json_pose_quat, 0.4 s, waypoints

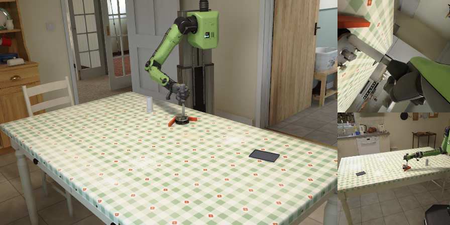R 538 -392 154, 85 -52 -8, 51 85 -6, 0, tips 35 63 103, 20 36 69, 5 36 69, -9 32 64. Base. Camera 2227 -1072 686, -89 32 -32, 35 93 -5
{"arm": {"position": [0.538, -0.392, 0.154], "rotation": [0.646, 0.176, 0.714, -0.204], "gripper": 0.000, "thumb": [0.035, 0.063, 0.103], "index": [0.020, 0.036, 0.069], "middle": [0.005, 0.036, 0.069], "ring": [-0.009, 0.032, 0.064]}, "base": [0.000, 0.000, 0.000]}

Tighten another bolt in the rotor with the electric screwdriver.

{"arm": {"position": [0.536, -0.392, 0.155], "rotation": [0.643, 0.177, 0.718, -0.202], "thumb": [0.035, 0.065, 0.102], "index": [0.021, 0.046, 0.057], "middle": [0.005, 0.044, 0.058], "ring": [-0.010, 0.040, 0.052]}, "base": [0.000, 0.000, -0.001]}
